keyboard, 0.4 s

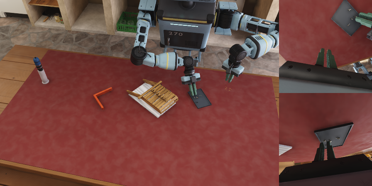R 310 1210 1093, 21 78 -60, 95 0 33, 10. L 504 1089 1091, -1 100 1, -66 -1 75, 10. Base. Camera 1241, -2 74 67, 100 3 0

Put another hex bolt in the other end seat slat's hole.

R> d4 f8 s6
